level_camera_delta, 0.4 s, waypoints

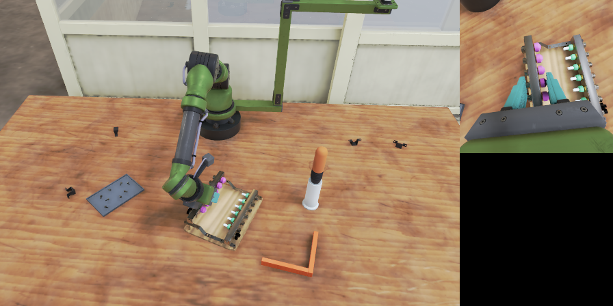R -67 820 716, 26 80 55, 90 0 -43, 40. Camera 884, 0 68 74, 100 0 0

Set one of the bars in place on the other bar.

R501504500500500500488
